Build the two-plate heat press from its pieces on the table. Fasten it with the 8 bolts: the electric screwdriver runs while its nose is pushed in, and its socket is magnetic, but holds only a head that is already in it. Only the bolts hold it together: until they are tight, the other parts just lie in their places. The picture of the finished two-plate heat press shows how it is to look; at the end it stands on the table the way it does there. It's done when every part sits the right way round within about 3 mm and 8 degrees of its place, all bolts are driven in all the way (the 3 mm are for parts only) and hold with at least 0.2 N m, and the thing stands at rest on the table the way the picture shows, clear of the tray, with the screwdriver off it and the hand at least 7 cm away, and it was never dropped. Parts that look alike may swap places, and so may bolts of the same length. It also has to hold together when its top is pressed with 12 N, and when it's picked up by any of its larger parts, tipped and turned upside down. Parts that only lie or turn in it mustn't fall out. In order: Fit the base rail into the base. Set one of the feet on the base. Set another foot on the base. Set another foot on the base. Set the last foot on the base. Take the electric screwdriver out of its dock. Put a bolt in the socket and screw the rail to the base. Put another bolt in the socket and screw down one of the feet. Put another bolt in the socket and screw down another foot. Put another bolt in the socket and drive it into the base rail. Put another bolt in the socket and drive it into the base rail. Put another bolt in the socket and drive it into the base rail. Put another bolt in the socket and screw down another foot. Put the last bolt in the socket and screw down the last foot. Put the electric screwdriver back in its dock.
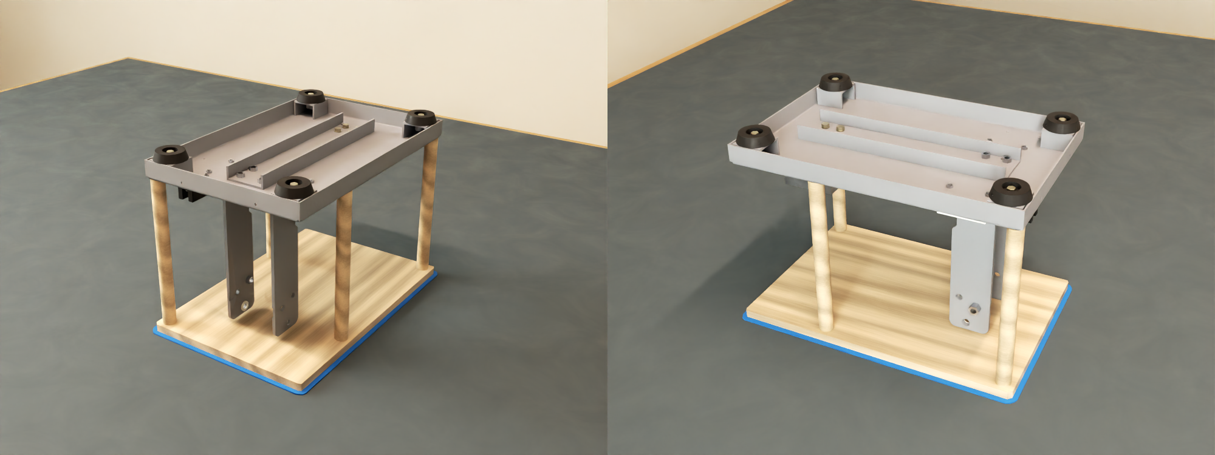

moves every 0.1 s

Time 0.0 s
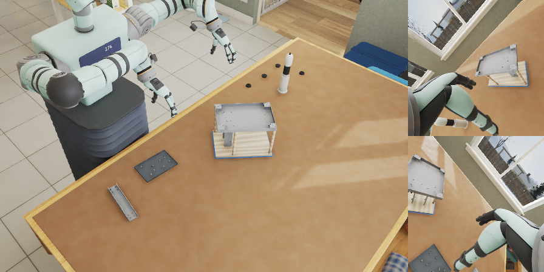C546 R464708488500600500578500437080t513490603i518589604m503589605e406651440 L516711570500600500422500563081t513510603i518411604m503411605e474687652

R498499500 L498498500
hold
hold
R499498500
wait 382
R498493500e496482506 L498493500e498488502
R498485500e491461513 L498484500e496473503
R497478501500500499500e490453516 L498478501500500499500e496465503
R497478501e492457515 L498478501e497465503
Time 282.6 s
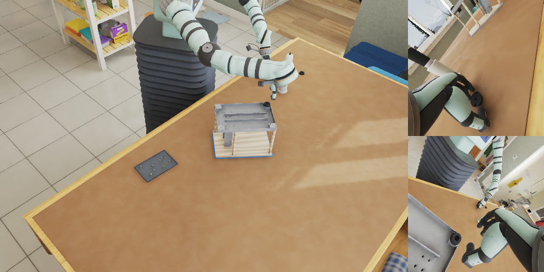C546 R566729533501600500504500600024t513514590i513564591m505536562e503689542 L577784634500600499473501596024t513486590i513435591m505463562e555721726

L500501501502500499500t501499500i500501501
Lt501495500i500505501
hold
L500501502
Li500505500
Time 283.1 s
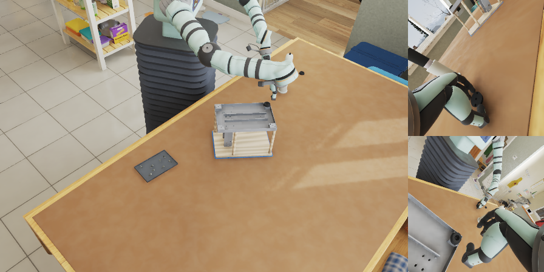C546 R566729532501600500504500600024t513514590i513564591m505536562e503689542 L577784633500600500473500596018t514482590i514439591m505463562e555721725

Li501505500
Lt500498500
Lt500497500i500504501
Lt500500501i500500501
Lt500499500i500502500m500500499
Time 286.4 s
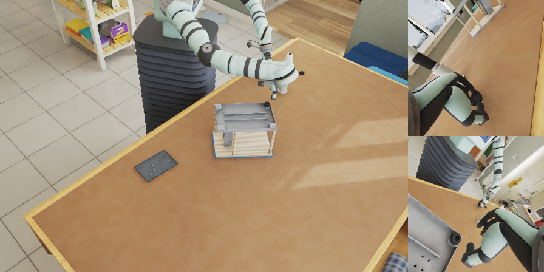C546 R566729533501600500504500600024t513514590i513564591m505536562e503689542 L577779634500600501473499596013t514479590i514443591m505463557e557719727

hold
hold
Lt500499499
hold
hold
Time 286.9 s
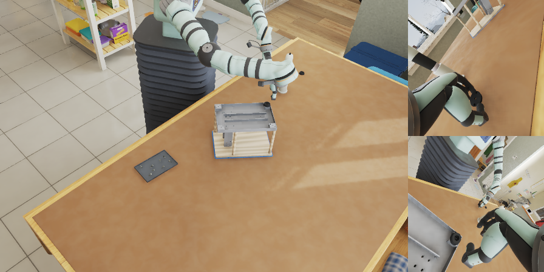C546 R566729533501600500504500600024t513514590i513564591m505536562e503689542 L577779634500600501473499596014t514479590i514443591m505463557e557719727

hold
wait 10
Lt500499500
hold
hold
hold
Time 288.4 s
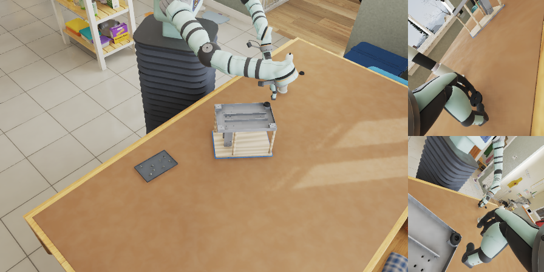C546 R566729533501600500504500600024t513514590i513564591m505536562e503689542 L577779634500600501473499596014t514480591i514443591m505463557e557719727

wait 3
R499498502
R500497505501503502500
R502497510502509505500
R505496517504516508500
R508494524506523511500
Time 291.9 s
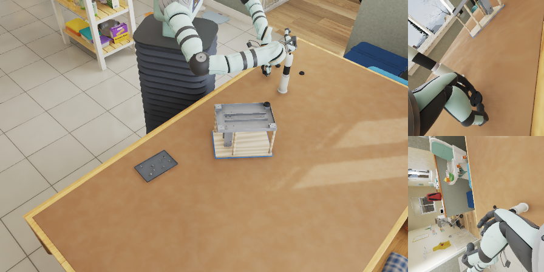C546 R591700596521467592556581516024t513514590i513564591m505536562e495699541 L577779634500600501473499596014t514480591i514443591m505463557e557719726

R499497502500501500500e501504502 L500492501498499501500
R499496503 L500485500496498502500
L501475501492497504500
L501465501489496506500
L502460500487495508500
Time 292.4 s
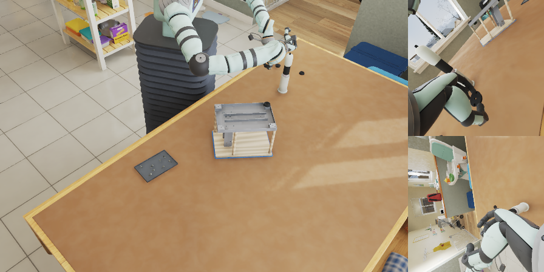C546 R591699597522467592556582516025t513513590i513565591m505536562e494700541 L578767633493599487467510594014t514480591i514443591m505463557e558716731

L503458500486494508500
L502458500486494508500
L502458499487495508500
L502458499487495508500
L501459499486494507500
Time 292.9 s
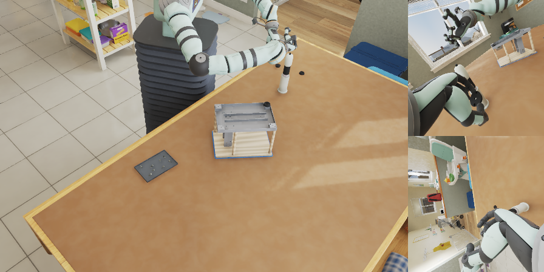C546 R591699597522467592556581516025t513513590i513565591m505536562e495700541 L579744632482591462455527585014t514480591i514443591m505463557e559712739

L501459500486494507500
L502460500486494508500
L504460497486494508500
L505461494486495508500
L508464489486495507500
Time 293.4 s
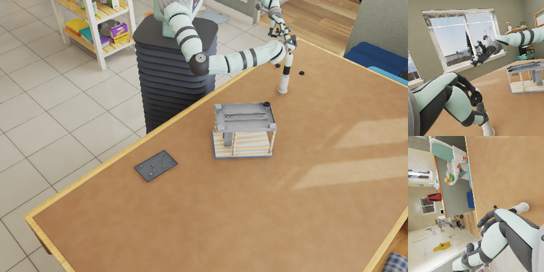C546 R591699597522467592556582516025t513513590i513565591m505536562e495700541 L581722629476575438442540571014t514480591i514443591m505463557e559711743

L510466484487494507500
L513468480487494507500
L515471478486494507500
L515472478486494508500
L514472478486494508500
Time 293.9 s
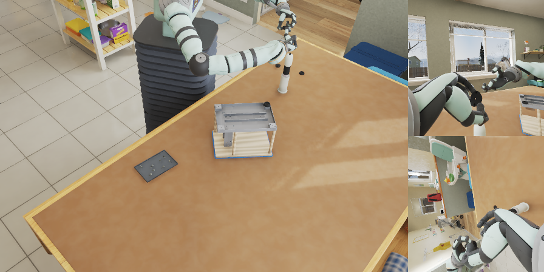C546 R591699597522467592556582516025t513513590i513565591m505536562e495700541 L589707618474555421430545555014t514479591i514443591m505463557e560713732

L514473478486494507500
L514474478487494506500
L511480483490495505500
L507486489493496503500
L503492495
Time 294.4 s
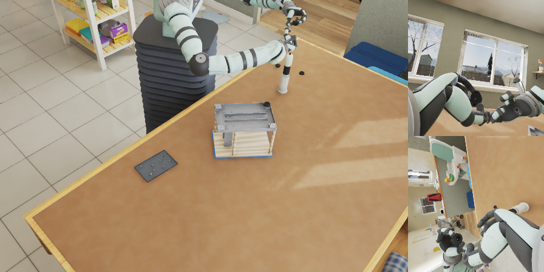C546 R591699597522467592556582516025t513513590i513565591m505536562e494700541 L596695607476536410421547539013t514479591i514444591m505463557e559716719

hold
hold
L499499502
hold
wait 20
Li500502500
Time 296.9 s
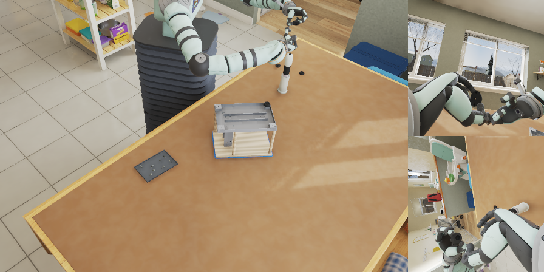C546 R591699597522467592556582516025t513513590i513565591m505536562e494700541 L596695606477535409421547538013t514479591i514444591m505463557e559716718

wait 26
Li500503499
hold
hold
hold
hold
hold
hold
hold
hold
hold
hold
hold
hold
hold
hold
hold
hold
hold
hold
hold
hold
hold
hold
hold
hold
hold
R500497504499500500500
R502495507498501500500
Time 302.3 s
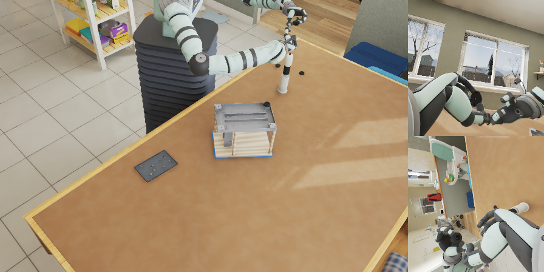C546 R591699597522467592556582515025t513513590i513565591m505536562e495700541 L596695606477535409421547538013t514479591i514444592m505463557e559716718

R505492512497502501500
R507489518496503502500
R507489519
R505492516498501501500
R504494514
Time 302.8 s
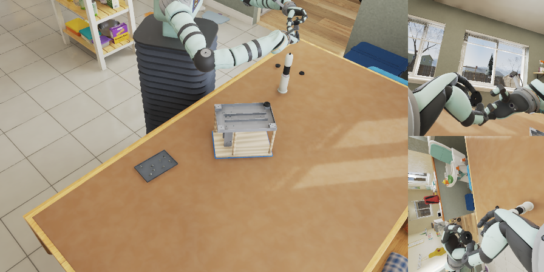C546 R595695605526473593554583509025t513513590i513565591m505536562e499695541 L596695606477535409421547538013t514479591i514444592m505463557e559716718

R503495513
R501496512
R501496510
R501496507
R500497504
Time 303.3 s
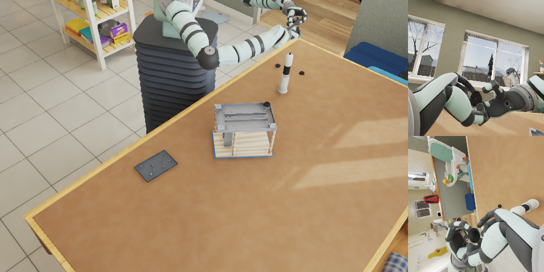C546 R597694610526473593554584509025t513513590i513565591m505536562e503694543 L596695606477535409421547538013t514479591i514444592m505463557e559716718

hold
hold
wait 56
R500499502
R500499503499501500500t500503500i500496500
Rt500504500
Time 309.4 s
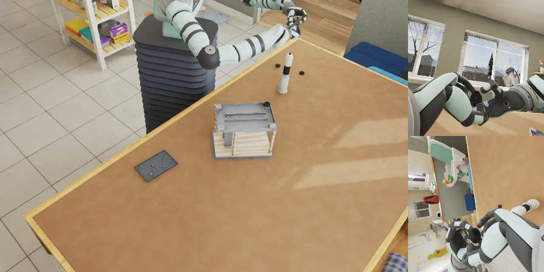C546 R597694611527474593554584508023t513514590i513564591m505536562e503693543 L596695606477535409421547538013t514479591i514444592m505463557e559716718

Ri501495500
Rt501503500i501495500
hold
Rt500502500i500496500
Rt500502500i500496500
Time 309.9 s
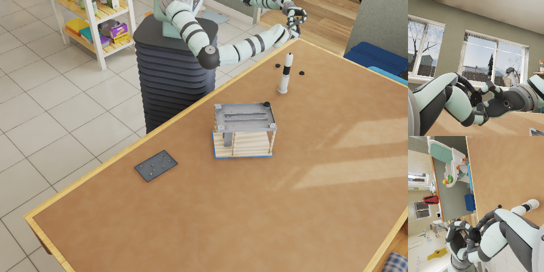C546 R597694611527474593554584508016t514518590i514557591m505536562e503693543 L596695606477535409421547538013t514479591i514444592m505463557e559716718

Rt500503500i500496500
Rt500499500i500498500
Rt500501500m500500499
Rm500500498
Rt500503499i500498499m500500497
hold
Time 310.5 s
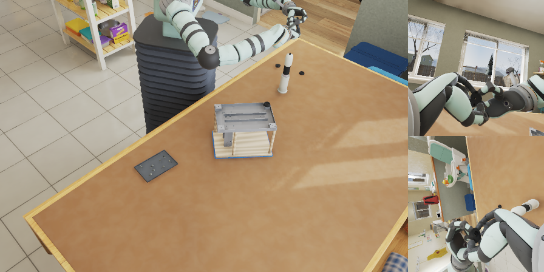C546 R597694611527474593554584508014t514519590i514556591m505536560e503693543 L596695606477535409421547538013t514479591i514444592m505463557e559716718

Ri500497499m500500498
Rm500500498
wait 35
Rt500501500
hold
hold
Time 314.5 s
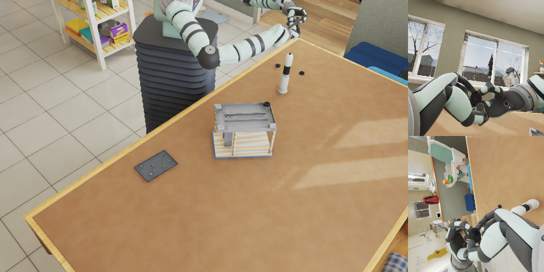C546 R597694611527474593554584508014t514520591i514556591m505536558e503693543 L596695606477535409421547538013t514479591i514444591m505463557e559716718

hold
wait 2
Rt500502499 Li500501500
Li500501500
Lt500501500i500499500
Lt500502500i500498500
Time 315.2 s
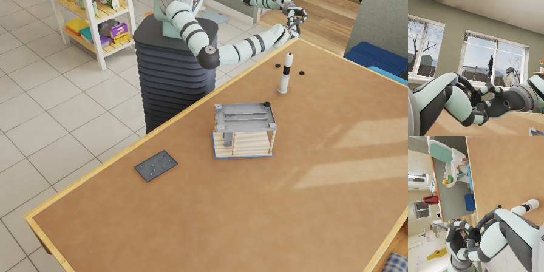C546 R597694611527474593554584508013t514520591i514556591m505536558e503693543 L596695606477535409421547538014t514480591i514443592m505463557e559716718

Lt500503500i500497499
Lt500504501i500497500
Lt499508500i499492500m500500502
Li499492500m500500504
Lm500500504
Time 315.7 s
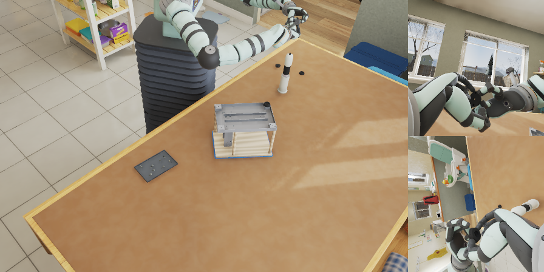C546 R597694611527474593554584508013t514520591i514556591m505536558e503693543 L596695606477535409421547538025t513487591i514436592m505463559e559716718

Lm500500503
Lm500500502
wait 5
L499497504
L501495509
L503493513
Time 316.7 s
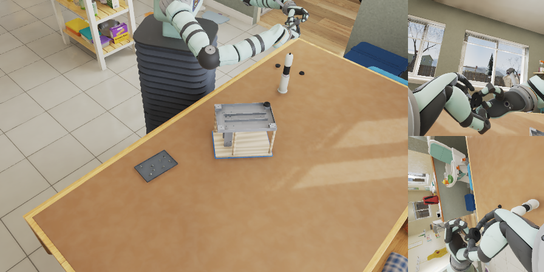C546 R597694611527474593554584508013t514520591i514556591m505536558e503693543 L597694608477535409421547538028t513489591i513433591m505463562e559716719

L504492517
L509494515
L518499508e509486505
L526504501
L530506497
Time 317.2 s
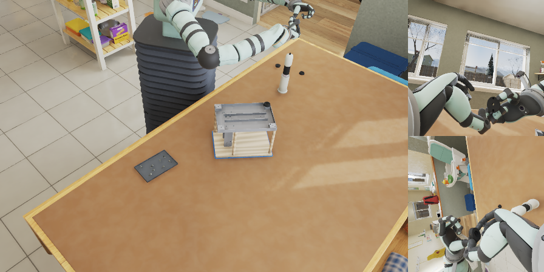C546 R597694611527474593554584508013t514520591i514556591m505536558e503693543 L605693613477535409421547538028t513489591i513433591m505463562e563710724

L527505495
L520503496
L512502498
hold
hold
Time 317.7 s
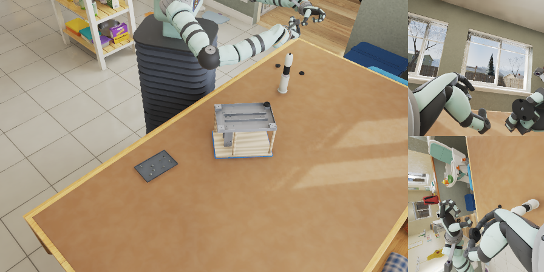C546 R597694611527474593554584508013t514520591i514556591m505536558e503693543 L615696611477535409421547538028t513489591i513433591m505463562e563709716

hold
hold
hold
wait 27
Rt499501500
hold
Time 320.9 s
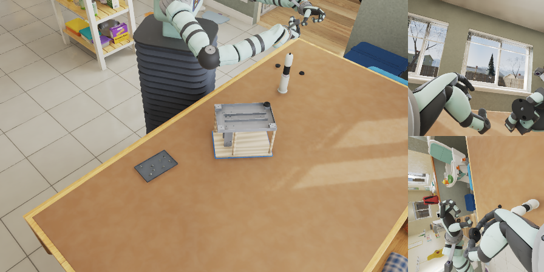C546 R597694611527474593554584508013t514520591i514556591m505536558e503693543 L615696611477535409421547538028t513489591i513433591m505463562e563709716

hold
Rt500501499i501497499
hold
hold
hold
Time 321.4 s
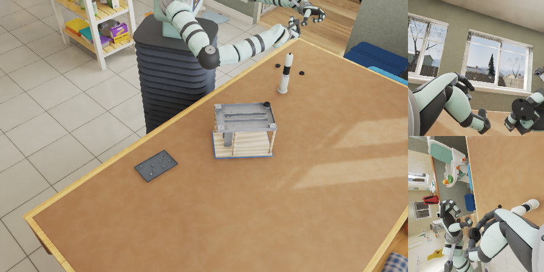C546 R597694611527474593554584508013t513520591i515556591m505536558e503693543 L615696611477535409421547538028t513489591i513433591m505463562e563709716

Ri500497499
hold
hold
hold
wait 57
Rt501501499
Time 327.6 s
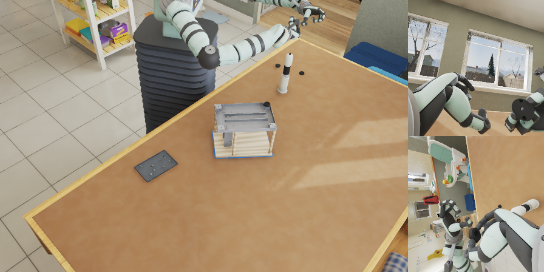C546 R597694611527474593554584508013t513520591i514556591m505536558e503693543 L615696611477535409421547538028t513489591i513433591m505463562e563709716

hold
hold
hold
hold
hold
Rt499501499
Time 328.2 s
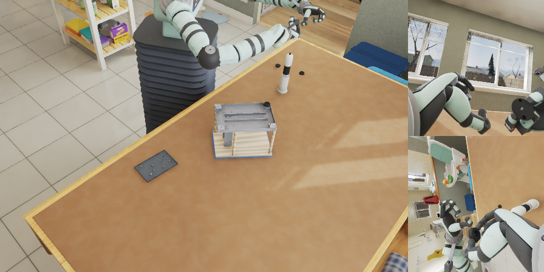C546 R597694611527474593554584508013t514520591i514556591m505536558e503693543 L615696611477535409421547538028t513489591i513433591m505463562e563709716

hold
hold
hold
Rt500501500
hold
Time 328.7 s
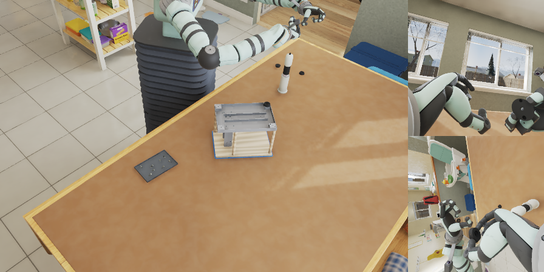C546 R597694611527474593554584508013t514520591i514556591m505536558e503693543 L615696611477535409421547538028t513489591i513433591m505463562e563709716

hold
hold
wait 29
Rt499501499
hold
hold
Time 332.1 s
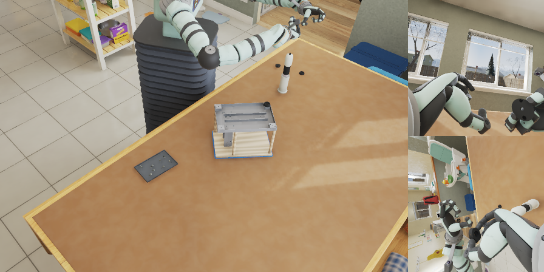C546 R597694611527474593554584508013t513520591i514556591m505536558e503693543 L615696611477535409421547538028t513489591i513433591m505463562e563709716

Rt500501499
hold
hold
hold
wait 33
R497499498499500500500
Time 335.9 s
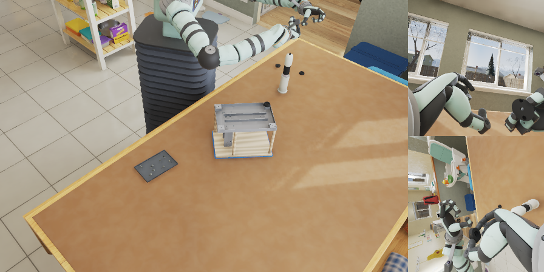C546 R597694611527474593554584508013t513520590i514556591m505536558e503693543 L615696611477535409421547538028t513489591i513433591m505463562e563709716

R494501493497500501500
R488503486494500502500
R481505477489500504500
R476507470486501505500
R473508467485501506500
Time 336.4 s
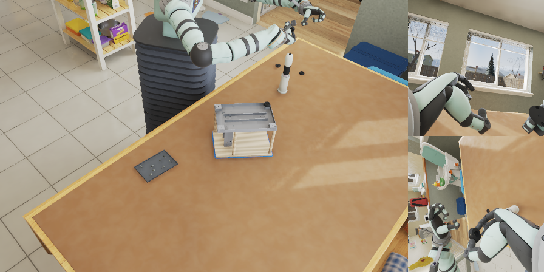C546 R590697600529490595550587494013t513520590i514556591m505536558e494686537 L615696611477535409421547538028t513489591i513433591m505463562e563709716

R472509466485501506500
R473509466484500506500
R474509467484500506500
R475509467484501506500
R474509467484501506500
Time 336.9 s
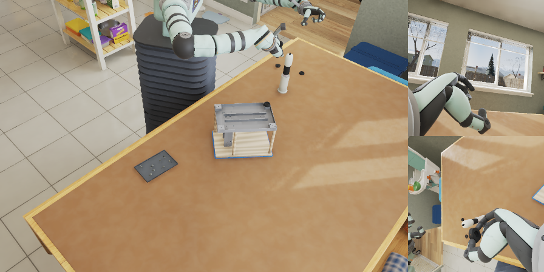C546 R576704581531521593539586468013t513520590i514556591m505536558e479673532 L615696611477535409421547538028t513489591i513433591m505463562e563709716

R473508467484500507500
R474508466484500507500
R475509467484501506500
R474509467484501506500
R474509468484501506500
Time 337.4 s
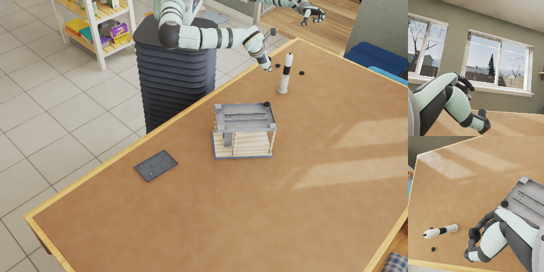C546 R562711562528550582529577443013t513520590i514556591m505536558e468662531 L615696611477535409421547538028t513489591i513433591m505463562e563709716

R474509468484501506500
R474510468484501507500
R474510468484500507500
R474509468485501506500
R474509469485501506500
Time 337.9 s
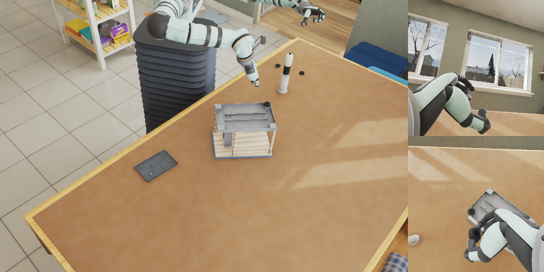C546 R548718542523574563520560423013t513520590i514556591m505536558e459654533 L615696611477535409421547538028t513489591i513433591m505463562e563709716

R474510469484501506500
R474510469484501507500
R475509469484501507500
R475509468484501506500
R475509468484501506500
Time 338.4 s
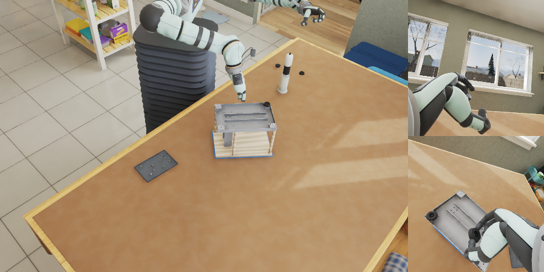C546 R535724526515590541513540409013t513520590i515555591m505536558e454649536 L615696611477535409421547538028t513489591i513433591m505463562e563709716

R475509468484501506500
R474511469484501506500
R474511470484501506500
R475510470485501506500
R480508474487501505500
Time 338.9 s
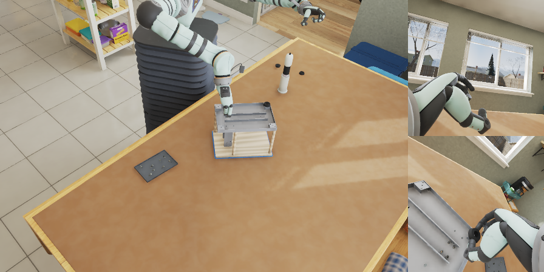C546 R521731507504599513508513401013t513520590i515555591m505536558e452648537 L615696611477535409421547538028t513489591i513433591m505463562e563709716

R485506482490501503500
R491503490494501502500
R496500497
R499498500499500500500
hold
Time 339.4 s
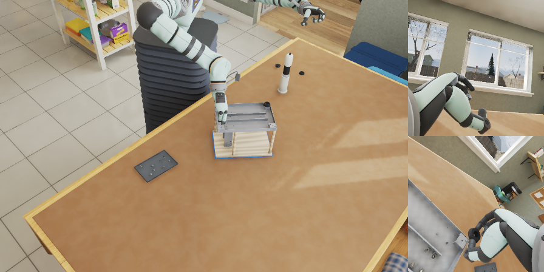C546 R515733499500600501507501400013t513520590i515555591m505536558e452648536 L615696611477535409421547538028t513489591i513433591m505463562e563709716

hold
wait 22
Rt501501500
hold
hold
hold
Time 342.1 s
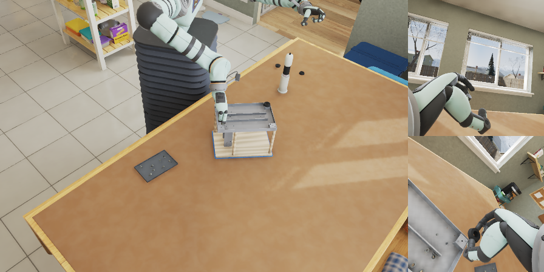C546 R516733499500600501507501400013t514520591i515555591m505536558e452648536 L615696611477535409420547538028t513489591i513433591m505463562e563709716

hold
hold
Rt499501499
hold
hold
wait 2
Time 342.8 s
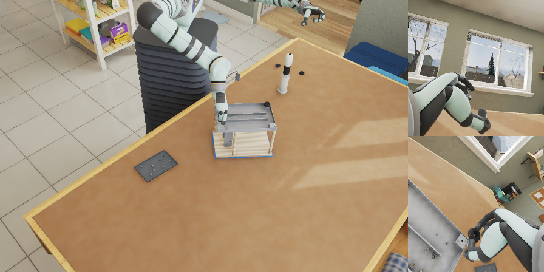C546 R516733499500600501507501400012t514521591i515555591m505536558e452648536 L615696611477535409421547538028t513489591i513433591m505463562e563709716

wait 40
R499499502
R499504502498500500500
R498509502497500499500t500500499i500498499
R498513502496501499500
R498514501495501499500m500500501
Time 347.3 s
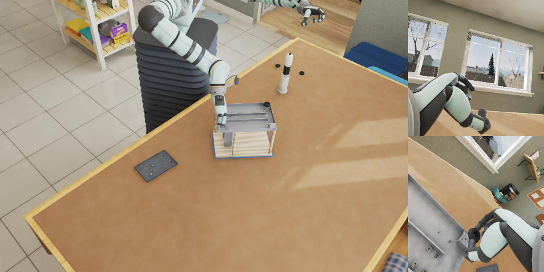C546 R515738499501600496506496400013t514520590i515555591m505536558e453651535 L615696611477535409420547538028t513489591i513433591m505463562e563709716

R499513501
R499509502498500499500
R499506502
R499503501
R499502501
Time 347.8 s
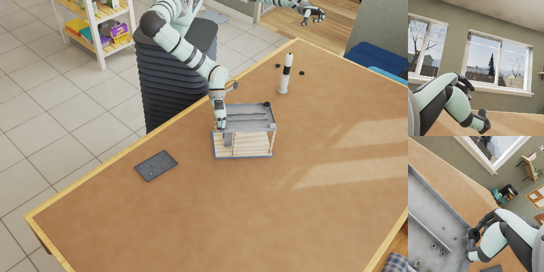C546 R515743499502600494506494400013t514520590i515555591m505536558e454655534 L615696611477535409421547538028t513489591i513433591m505463562e563709716

R499501501
R499500502
Rt500500501
R498499502i500499500
R497499501
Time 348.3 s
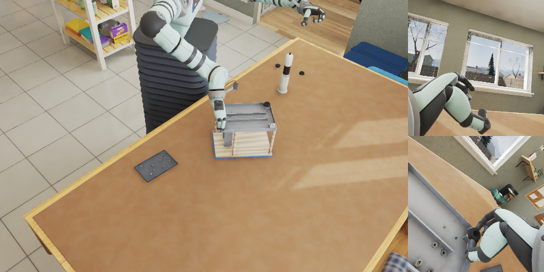C546 R515744499502600494506494400013t514520591i515555591m505536558e454655534 L615696611477535409420547538028t513489591i513433591m505463562e563709716

hold
R498499500
R499499498
R500499498t499501499
R502498500
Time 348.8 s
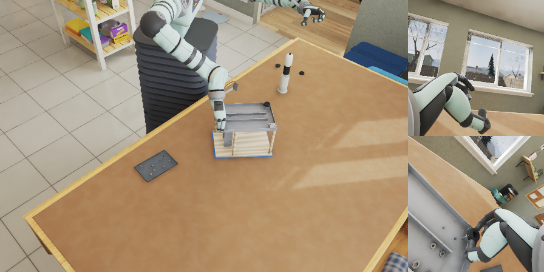C546 R515744498501600494506494400013t514519591i515555591m505536558e454655534 L615696611477535409421547538028t513489591i513433591m505463562e563709716

R503499501
R502499502t500501499
R501498504
R500499504
R498499504
